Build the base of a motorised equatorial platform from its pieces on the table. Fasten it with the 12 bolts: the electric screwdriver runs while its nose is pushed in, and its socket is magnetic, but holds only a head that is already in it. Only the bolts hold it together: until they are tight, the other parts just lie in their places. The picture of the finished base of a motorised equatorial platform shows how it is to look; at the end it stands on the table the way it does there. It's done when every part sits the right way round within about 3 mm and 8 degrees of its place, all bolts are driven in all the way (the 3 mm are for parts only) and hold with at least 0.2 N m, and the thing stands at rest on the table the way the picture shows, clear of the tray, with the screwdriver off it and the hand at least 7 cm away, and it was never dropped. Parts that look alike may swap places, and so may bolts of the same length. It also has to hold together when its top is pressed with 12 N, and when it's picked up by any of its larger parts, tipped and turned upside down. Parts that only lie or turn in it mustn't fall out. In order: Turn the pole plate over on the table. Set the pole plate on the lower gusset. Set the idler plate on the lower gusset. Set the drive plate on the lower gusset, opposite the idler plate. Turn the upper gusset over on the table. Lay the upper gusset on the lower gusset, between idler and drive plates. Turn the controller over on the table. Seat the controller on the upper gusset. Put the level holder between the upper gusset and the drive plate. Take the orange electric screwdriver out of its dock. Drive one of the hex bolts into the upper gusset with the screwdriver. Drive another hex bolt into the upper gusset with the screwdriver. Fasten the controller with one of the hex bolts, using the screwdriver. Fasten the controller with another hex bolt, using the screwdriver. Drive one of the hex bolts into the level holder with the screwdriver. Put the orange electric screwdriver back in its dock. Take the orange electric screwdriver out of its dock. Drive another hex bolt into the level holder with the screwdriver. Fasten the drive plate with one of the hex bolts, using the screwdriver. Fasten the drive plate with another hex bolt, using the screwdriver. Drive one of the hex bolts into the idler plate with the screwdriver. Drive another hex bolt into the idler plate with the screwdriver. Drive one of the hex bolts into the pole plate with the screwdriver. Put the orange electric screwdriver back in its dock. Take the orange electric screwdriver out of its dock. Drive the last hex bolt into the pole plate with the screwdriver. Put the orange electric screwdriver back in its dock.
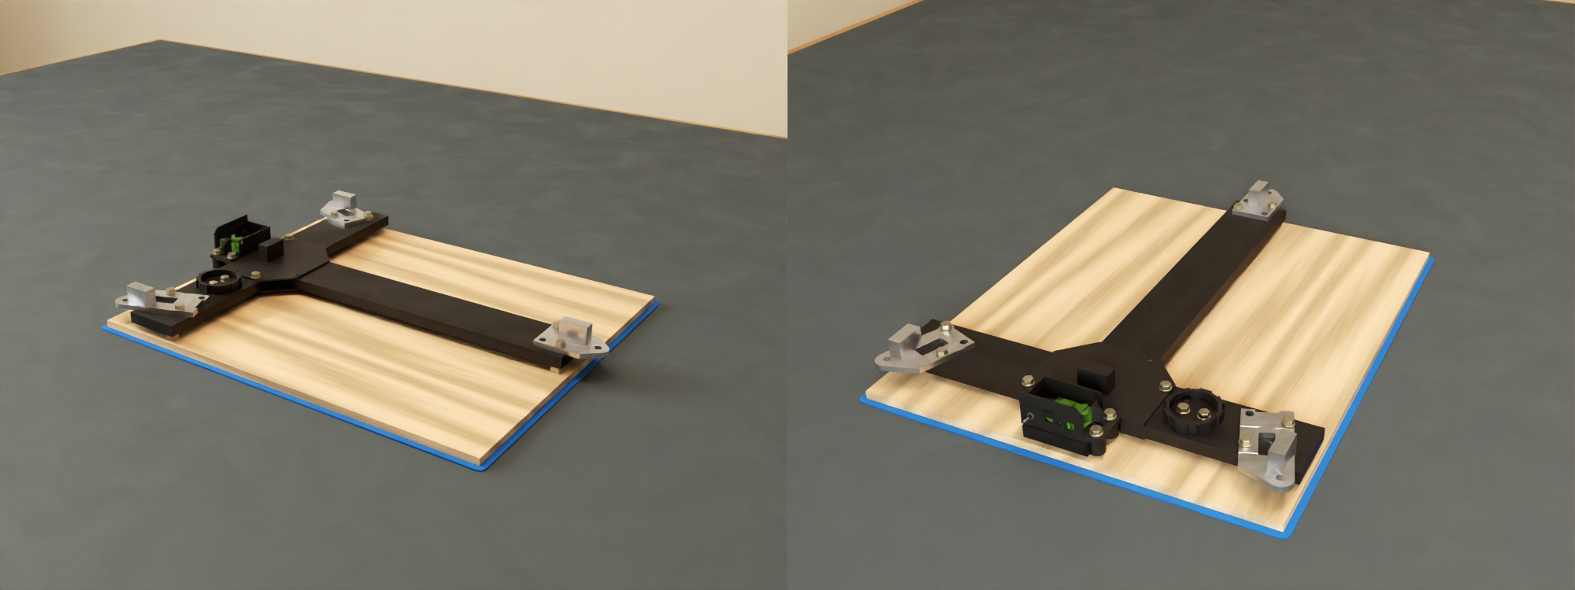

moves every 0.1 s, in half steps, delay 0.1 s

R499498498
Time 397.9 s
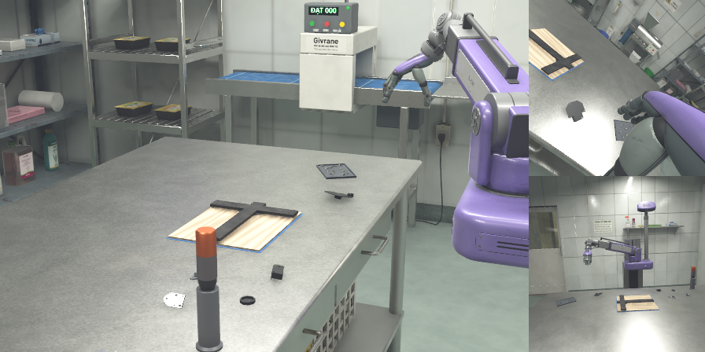C516 R599590747500600500408500538093t515490622i521603619m504605623r487605619l472601598e626546716

hold
hold
R500500500
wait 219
R499498498
R499492498
R499480498
R500466500
R500454500e500452500
R500442500e499438498
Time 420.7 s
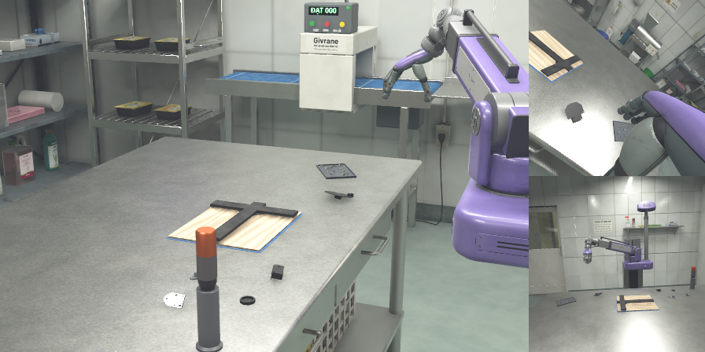C516 R599586747500600500408500538093t515490622i521603619m504605623r487605619l472601598e626543716

R499438498e499434498
R499442498e501436497
R499446498e501438497
R500454500e501446497
R500468500e501458497
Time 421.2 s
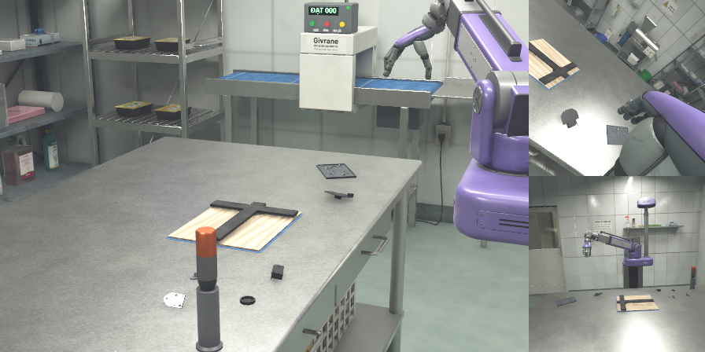C516 R599570747500600500408500538093t515490622i521603619m504605623r487605619l472601598e626528716

R500484500e501476497
R499496498
hold
hold
hold
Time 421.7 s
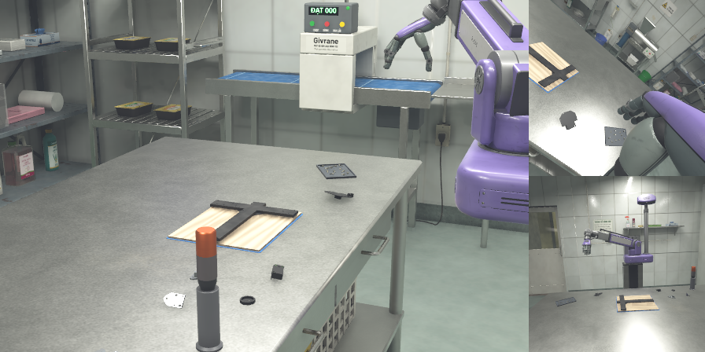C516 R599566747500600500408500538093t515490622i521603619m504605623r487605619l472601598e626523716

hold
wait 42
B500502500
B500506500
B501513500
B502520500
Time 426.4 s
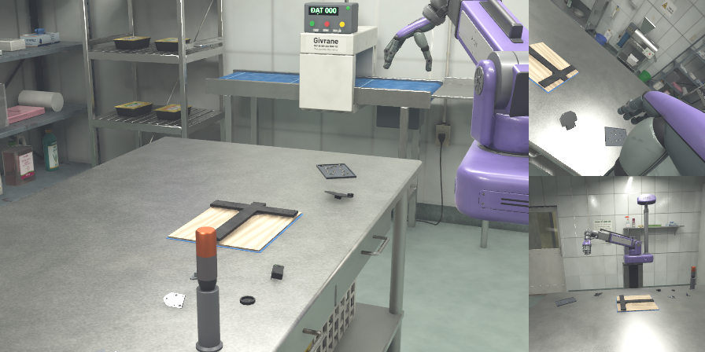C516 R599566747500600500408500538093t515490622i521603619m504605623r487605619l472601598e626523715

B502526500
B503533500
B503539501
B503544501
B504549500
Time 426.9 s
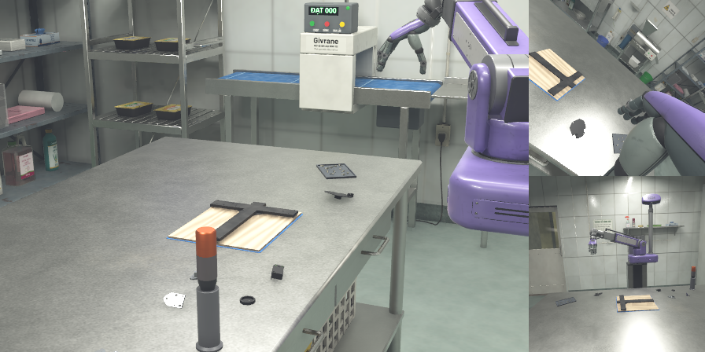C516 R591566732500600500408500538093t515490622i521603619m504605623r487605619l472602598e618523701

B505555500
B505559500
B505562500
B505566501
B505568501
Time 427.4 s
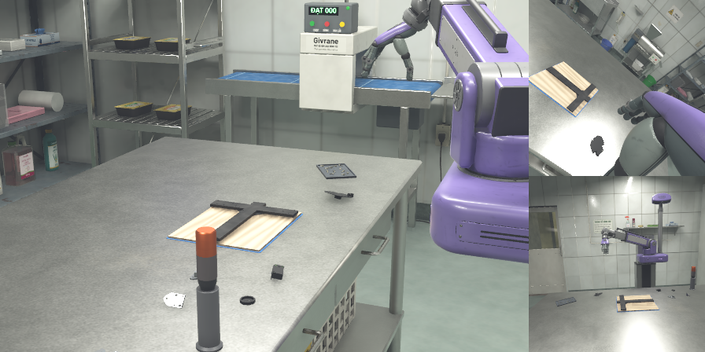C516 R577566705500600500408500538093t515490622i521603619m504605623r487605619l472601598e604523673

B505570500
B505570500
B505571501
B506572501
B506570500
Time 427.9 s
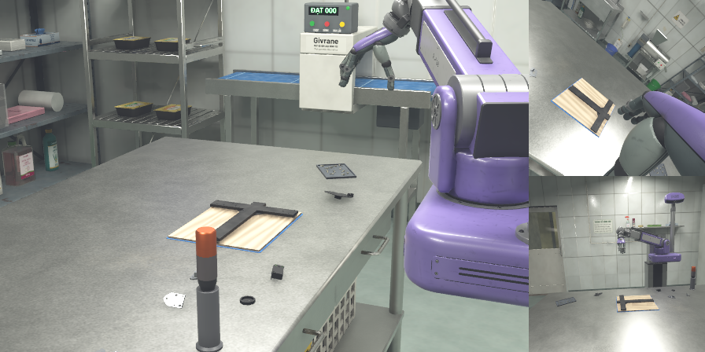C516 R559566670500600500408500538093t515490622i521603619m504605623r487605619l472601598e587523639

B505568500
B505567501
B505564501
B505560500
B504556500
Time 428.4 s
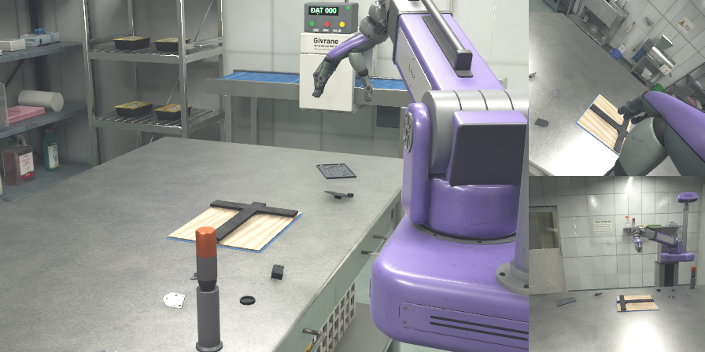C516 R542566636500600500407500538093t515490622i521603619m504605623r487605619l472602598e569523605

B504552500
B504547501
B503541501
B503535500
B502529500
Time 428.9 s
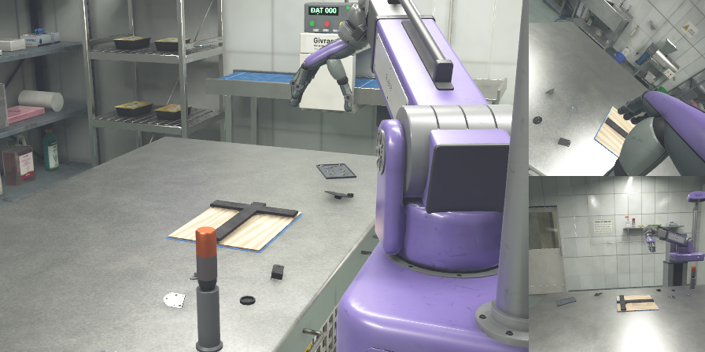C516 R529566611500600500407500538093t515490622i521603619m504605623r487605619l472602598e557523580

B502522500
B501516500
B501509500
hold
hold
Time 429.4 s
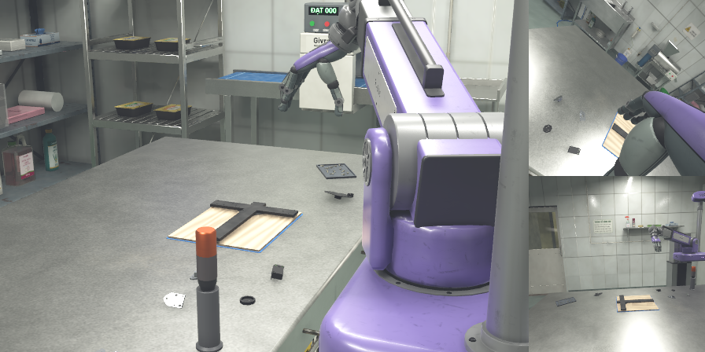C516 R524566601500600500407500538093t515490622i521603619m504605623r487605619l472601598e552523570

hold
hold
hold
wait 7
Rm500499500
Ri498500500m500488501r500493502l500499501
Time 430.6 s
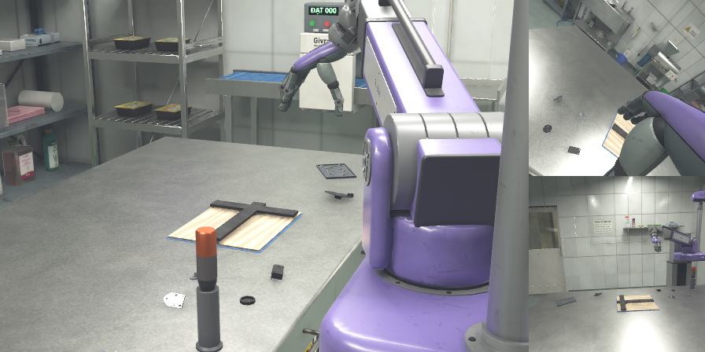C516 R524566602500600500407500538093t515490622i521603619m504605623r487605619l472602598e552523571

Ri496500500m500458493r500469502l501484506
Ri495500500m501445481r502440484l505455503
Rm502450469r503438461l508440484
Rm502473475r501460458l508453470
Rr501486474l505476474
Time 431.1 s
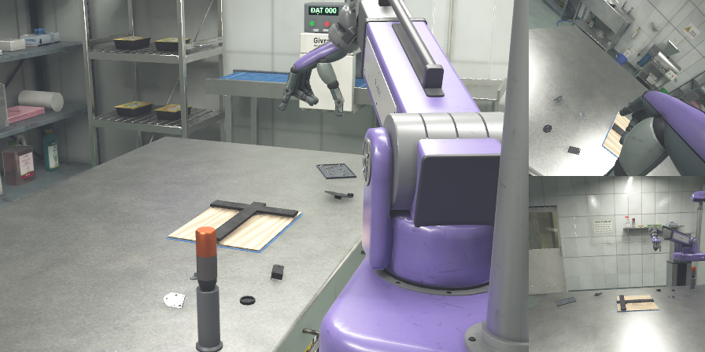C516 R524566602500600500407500538068t515490622i516603619m505543600r489538596l478547595e552523571

Rm501496493r501498492l503492484
Rm500498494r501499498
Rr501500498l502499496
Rm500499497l502500498
Rr500500499l501500498
hold
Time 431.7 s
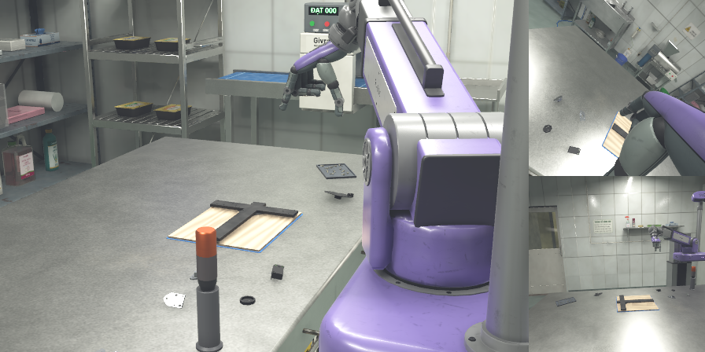C516 R524566602500600500407500538065t515490622i516603619m506536587r492532578l481532571e552523571

Rl501500499
R499500498t500502500i500499500
R491508495495506498500t500505500i499496501
R480518490489516496500t500508500i499493502
R472530487486524493500t500510500i500491503
R465540483482528491500t500511500i500493502
R463544482481530489500t500511500i500493502
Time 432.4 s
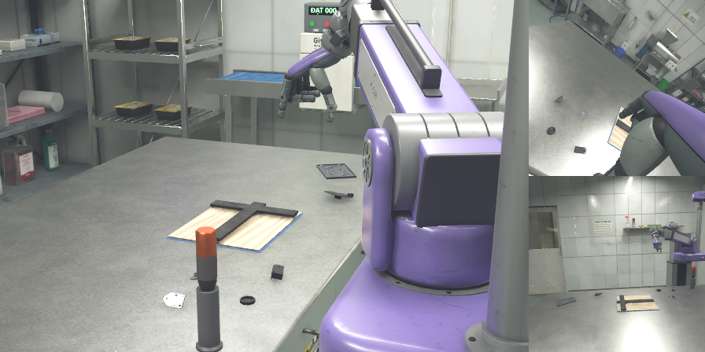C516 R521570600503600493412506547053t515498622i515596621m506536587r491531578l481532571e547525569

R465544481484532490500t500511500i500492501
R464546480486532489500t500509500i500491501
R462546480486532489500t500507500i500490501
R461544479488534488500t500505500i500490501
R462546476490534489500t500504500i500489500
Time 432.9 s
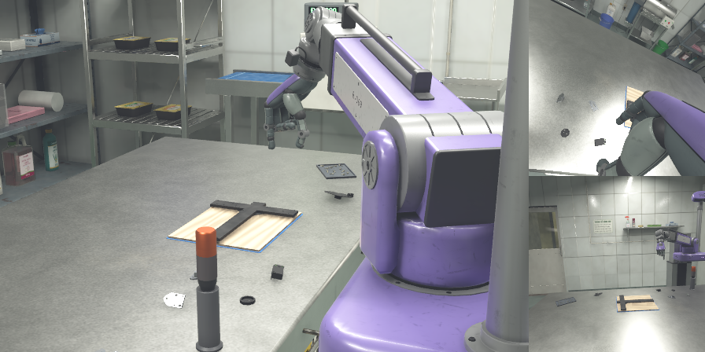C516 R511583594508597476431523568031t515513622i515583623m506536587r491531578l481532571e534533566

R459546475492534488500t500504500i500491500
R458550476492534488500t500506500
R458552476497536488500t500507500i500494500
R457556474498536487500t500507500i500493500
R457556474501536488500t500508499i500493499
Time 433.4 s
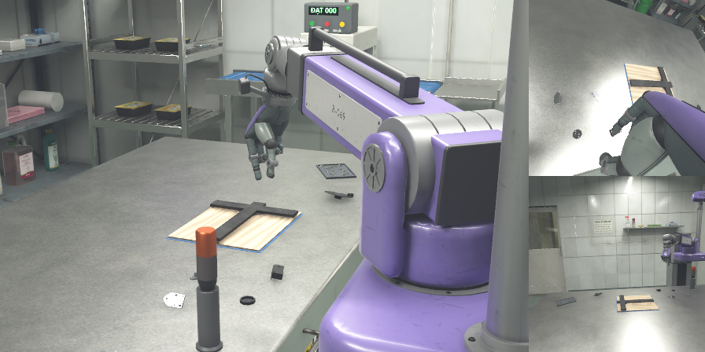C516 R500596588509593465459535584017t515521622i516570623m506536587r491531578l481532571e519543560

R456558472504534489500t500504500
R453560471506534488500t500504500
R452560470508534489500t500504500
R450560469511534490500t500504500i500501500
R448562465514534493500
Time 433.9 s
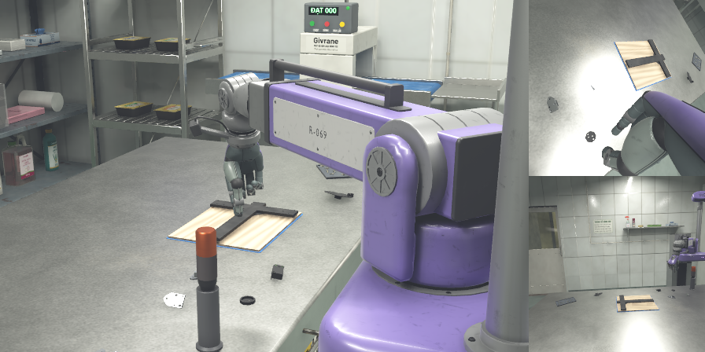C516 R488613580508594466493535594005t515529622i516563622m506536587r491531578l481532571e502556550

R445566464519534493500
R444568462522530494500i500502501
R444568460525528497500t501509497i501497499m500500499r500500499l501500499
R446566461527526501500t502523490i503481494m500499496r500499496l501499497
R450564464526522503500t505534481i506467486m500498496l502499496
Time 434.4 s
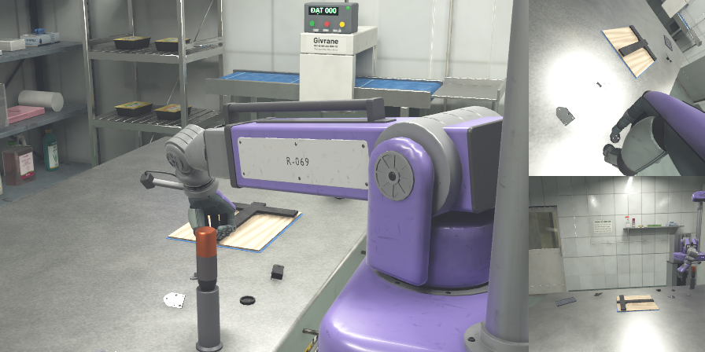C516 R473631571506598482523517596002t516534622i516564622m506536586r491531578l482532571e484573534

R456562468525520506500t505529482i506469485m500498496r500499496l502499496
R467552478518512505500t504525484m500498496r500499496l502500496
R481540487508506503500t503524485i505474486m501498496r500499496l502500496
R491520495t503520488i505477489m501498496r500499496l501499496
R499506498t498486505i498509502m500501503r500501503l499501506
